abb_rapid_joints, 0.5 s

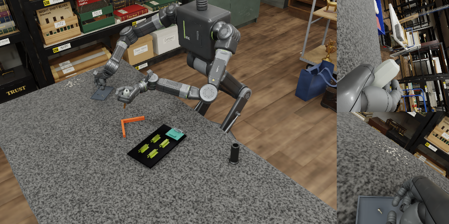R joints 61 39 -75 80 31 -95 128, 557 -345 37, 18 0 -98, 11 -99 2, 2, tips 18 34 106, 18 60 108, 6 43 74, -10 40 66, -21 39 60. L joints 45 18 -55 91 145 56 11, 653 53 259, 81 -52 25, -58 -72 38, 0, tips 34 -65 102, 20 -41 64, 5 -39 65, -10 -35 61, -22 -33 58. Torso joints 294. Base. Camera 1222 1295 1155, -46 -64 -61, -78 62 -5
T_ROB_R: MoveAbsJ [61.4,39.3,-75.2,80.1,30.7,-95.2,128.0], vmax, fine, tool0;
T_ROB_R: g_MoveTo 2.1;
T_ROB_R: Set_thumb [17.7,34.4,106.0];
T_ROB_R: Set_index [18.2,59.6,107.6];
T_ROB_R: Set_middle [6.3,43.5,73.8];
T_ROB_R: Set_ring [-9.6,40.2,66.0];
T_ROB_R: Set_little [-21.3,39.4,59.5];
T_ROB_L: MoveAbsJ [44.8,17.7,-55.3,91.1,144.6,56.2,11.2], vmax, fine, tool0;
T_ROB_L: g_MoveTo 0.0;
T_ROB_L: Set_thumb [34.5,-64.6,101.9];
T_ROB_L: Set_index [20.5,-40.8,64.2];
T_ROB_L: Set_middle [5.5,-39.0,64.8];
T_ROB_L: Set_ring [-9.8,-35.1,60.7];
T_ROB_L: Set_little [-22.0,-33.0,58.0];
Set_torso [293.6];
Set_base [0.0,0.0,0.0];

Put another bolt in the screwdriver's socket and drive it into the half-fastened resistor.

T_ROB_R: MoveAbsJ [61.4,36.1,-73.2,75.7,33.1,-100.8,138.0], vmax, fine, tool0;
T_ROB_R: g_MoveTo 2.0;
T_ROB_R: Set_thumb [17.9,34.5,106.0];
T_ROB_R: Set_index [18.1,59.3,107.4];
T_ROB_R: Set_middle [6.1,43.8,73.7];
T_ROB_R: Set_ring [-9.7,40.3,65.5];
T_ROB_R: Set_little [-21.2,39.4,59.6];
T_ROB_L: MoveAbsJ [44.9,17.7,-55.3,91.2,145.1,56.4,10.8], vmax, fine, tool0;
T_ROB_L: Set_thumb [34.3,-64.9,102.0];
T_ROB_L: Set_index [20.8,-47.0,57.4];
T_ROB_L: Set_middle [4.8,-47.1,59.9];
T_ROB_L: Set_ring [-11.2,-43.2,54.7];
T_ROB_L: Set_little [-22.1,-40.0,49.1];
Set_base [0.0,0.1,0.0];
